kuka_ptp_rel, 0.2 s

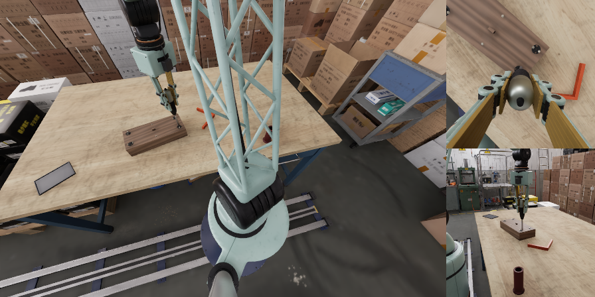R joints 25 15 127 1 37 -25, 520 -222 215, 2 0 -100, 0 -100 0, 35. Torso joints 9. Base. Camera 16 148 668, 29 -49 -82, -86 -51 0

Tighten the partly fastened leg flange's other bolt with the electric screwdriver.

PTP_REL {A1 1.09, A2 0.14, A3 -0.65, A4 1.86, A5 0.90, A6 -2.56}
GRIP(23.2)
